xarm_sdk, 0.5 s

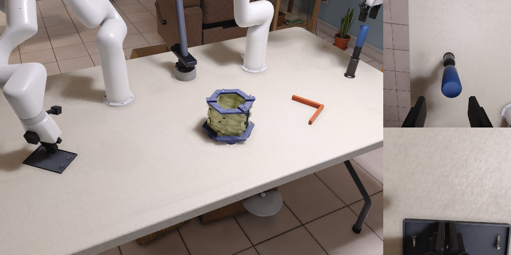R 294 -625 791, -17 13 -98, 65 76 -1, 6. L 305 697 1045, 0 0 -100, 10 -99 0, 56. Camera 1307 -566 1572, -72 33 -62, 42 91 0
right.set_servo_cartesian([293.9, -624.7, 790.8, -179.6, -12.3, 139.2])
right.set_gripper_position(58)
left.set_servo_cartesian([305.1, 697.5, 1044.6, -179.9, 0.0, 5.8])
left.set_gripper_position(532)

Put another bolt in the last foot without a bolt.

right.set_servo_cartesian([297.6, -609.0, 843.4, -181.9, -15.4, 137.3])
right.set_gripper_position(1)
left.set_servo_cartesian([305.0, 697.5, 1044.6, -179.9, 0.0, 5.8])
